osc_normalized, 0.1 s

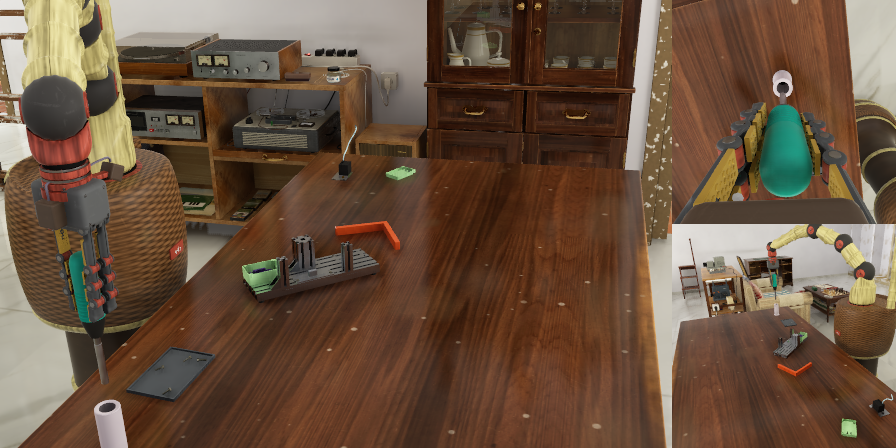R 431 -650 282, -2 1 -100, -98 18 2, 36. Base. Camera 1083 -1502 809, -29 87 -39, 95 29 -4

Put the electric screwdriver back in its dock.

[-0.002, 0.001, -0.019, 0.000, 0.000, 0.000, 1.00, 0.000, 0.000, 0.000]
